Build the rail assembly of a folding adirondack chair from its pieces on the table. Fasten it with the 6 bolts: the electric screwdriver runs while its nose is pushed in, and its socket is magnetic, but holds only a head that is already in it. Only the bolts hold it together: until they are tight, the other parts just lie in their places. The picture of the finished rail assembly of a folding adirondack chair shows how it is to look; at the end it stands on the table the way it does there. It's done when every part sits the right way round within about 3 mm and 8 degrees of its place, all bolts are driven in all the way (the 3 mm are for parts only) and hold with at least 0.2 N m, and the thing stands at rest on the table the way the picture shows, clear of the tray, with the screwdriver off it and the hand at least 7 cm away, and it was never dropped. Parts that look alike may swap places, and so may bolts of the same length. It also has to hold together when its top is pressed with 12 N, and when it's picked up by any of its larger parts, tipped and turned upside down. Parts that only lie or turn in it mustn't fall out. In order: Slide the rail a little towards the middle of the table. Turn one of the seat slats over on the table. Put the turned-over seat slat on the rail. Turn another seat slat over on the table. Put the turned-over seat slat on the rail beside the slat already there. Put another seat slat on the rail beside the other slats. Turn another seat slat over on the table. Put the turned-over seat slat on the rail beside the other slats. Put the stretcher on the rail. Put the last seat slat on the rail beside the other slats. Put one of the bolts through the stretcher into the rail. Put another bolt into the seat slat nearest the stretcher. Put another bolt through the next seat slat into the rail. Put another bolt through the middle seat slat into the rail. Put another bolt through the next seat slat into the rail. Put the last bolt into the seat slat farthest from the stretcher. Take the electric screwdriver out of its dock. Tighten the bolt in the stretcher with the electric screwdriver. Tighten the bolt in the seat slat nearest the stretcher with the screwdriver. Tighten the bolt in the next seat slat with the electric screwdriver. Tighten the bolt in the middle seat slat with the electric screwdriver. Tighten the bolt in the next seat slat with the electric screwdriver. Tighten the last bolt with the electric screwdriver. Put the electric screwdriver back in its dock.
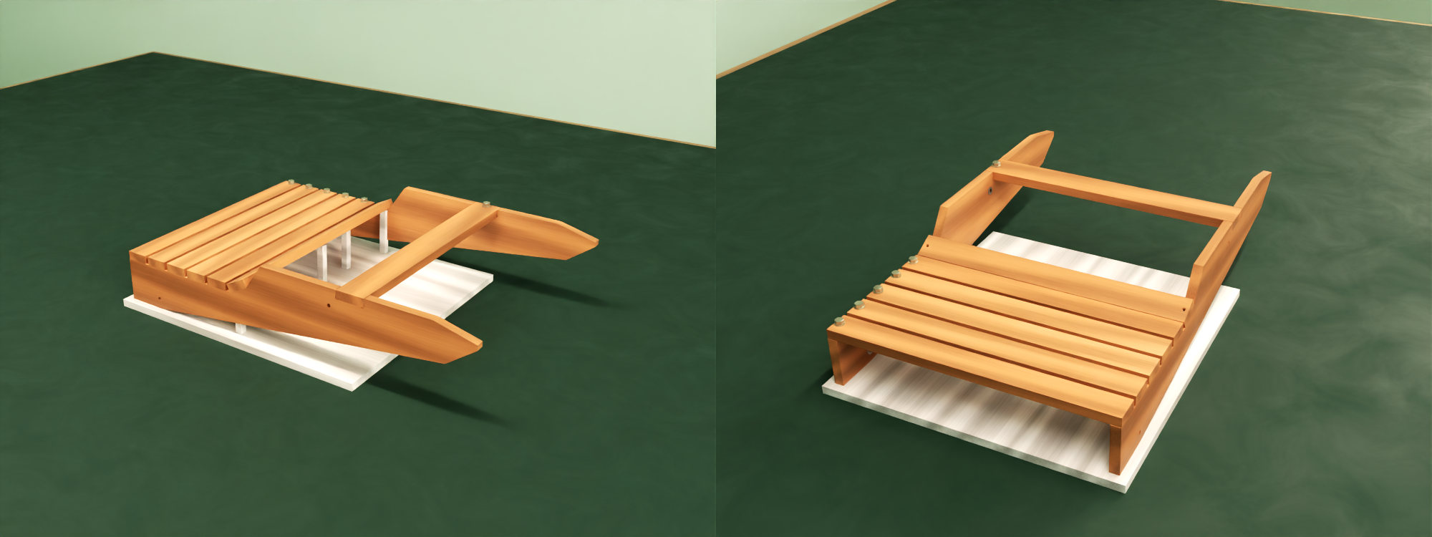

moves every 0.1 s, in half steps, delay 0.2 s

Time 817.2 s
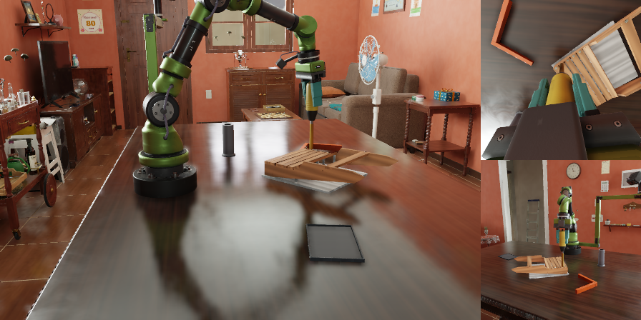C515 R557544587514599504537498407038e484469547

hold
R500508500
hold
R501508499
R500508500
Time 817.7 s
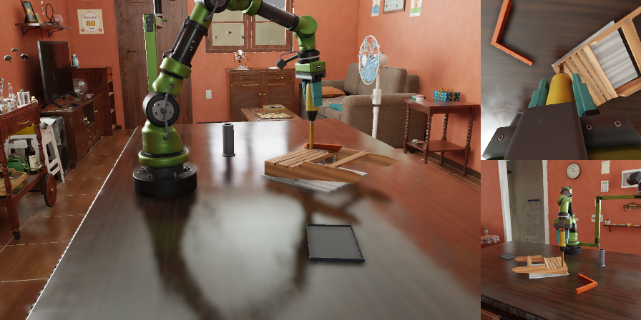C515 R557545587514599504537498407038e484469547

hold
R500508500
hold
hold
hold
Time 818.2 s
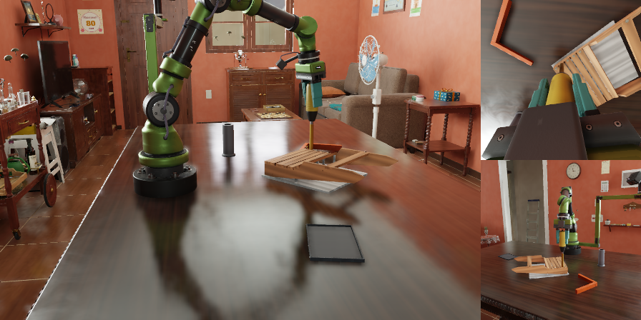C515 R557545587514599504537498407038e484469547

hold
R499508499
hold
hold
hold
